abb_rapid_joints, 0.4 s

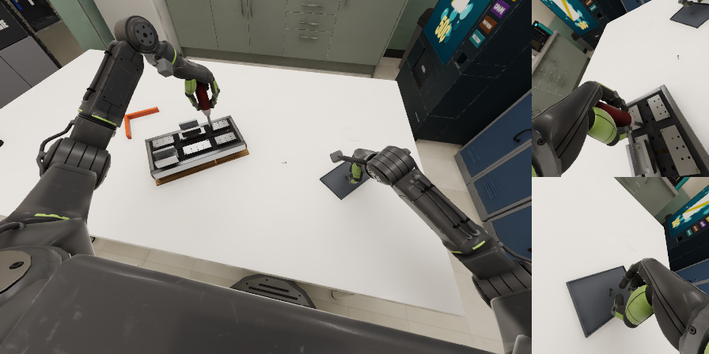R joints 38 38 -49 112 22 -84 55, 502 -175 32, 3 0 -100, 100 -6 3, 3, tips 18 33 106, 18 60 108, 6 43 74, -10 40 66, -21 39 59. L joints 57 42 -28 78 73 -87 -29, 573 301 172, 0 2 -100, -69 72 2, 25, tips 15 -22 124, 25 -59 125, 7 -63 125, -11 -44 56, -22 -42 51. Torso joints 356. Base. Head 12 56. Camera 90 14 553, 55 12 -83, 21 -98 0
T_ROB_R: MoveAbsJ [37.7,37.8,-48.6,112.0,22.2,-84.0,54.8], vmax, fine, tool0;
T_ROB_R: g_MoveTo 3.4;
T_ROB_R: Set_thumb [17.6,33.3,106.0];
T_ROB_R: Set_index [18.4,60.3,108.0];
T_ROB_R: Set_middle [6.2,43.2,73.8];
T_ROB_R: Set_ring [-10.4,39.8,65.9];
T_ROB_R: Set_little [-21.1,39.1,59.4];
T_ROB_L: MoveAbsJ [57.3,42.3,-27.7,78.2,72.5,-87.2,-29.0], vmax, fine, tool0;
T_ROB_L: g_MoveTo 24.5;
T_ROB_L: Set_thumb [14.9,-21.5,124.0];
T_ROB_L: Set_index [24.9,-59.3,125.3];
T_ROB_L: Set_middle [7.1,-62.8,125.0];
T_ROB_L: Set_ring [-10.7,-43.9,56.0];
T_ROB_L: Set_little [-21.9,-41.9,50.7];
Set_torso [356.2];
Set_base [0.0,0.0,0.0];
Set_head [11.8,55.6];

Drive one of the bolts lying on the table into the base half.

T_ROB_R: MoveAbsJ [37.9,22.8,-48.5,104.1,2.8,-110.7,81.6], vmax, fine, tool0;
T_ROB_R: g_MoveTo 3.3;
T_ROB_R: Set_thumb [17.7,34.0,106.0];
T_ROB_R: Set_middle [6.4,43.4,73.4];
T_ROB_R: Set_ring [-10.4,39.8,65.8];
T_ROB_R: Set_little [-20.9,39.0,59.5];
T_ROB_L: MoveAbsJ [56.6,42.4,-27.9,78.2,72.1,-86.7,-29.4], vmax, fine, tool0;
T_ROB_L: g_MoveTo 9.3;
T_ROB_L: Set_thumb [11.0,-50.5,115.0];
T_ROB_L: Set_index [21.4,-46.5,120.7];
T_ROB_L: Set_middle [6.2,-50.4,120.0];
T_ROB_L: Set_ring [-10.3,-42.6,56.1];
T_ROB_L: Set_little [-21.5,-41.9,50.7];
Set_base [0.0,-0.1,0.0];
